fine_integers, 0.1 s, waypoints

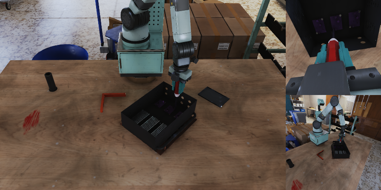R 336 176 167, -2 1 -100, -69 -73 1, 27. Camera 1176 1 897, -74 1 -67, 1 100 0
33629,17648,16729,29168,-11626,-333,2697

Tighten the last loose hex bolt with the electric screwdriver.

33530,17647,17330,29169,-11628,-354,14
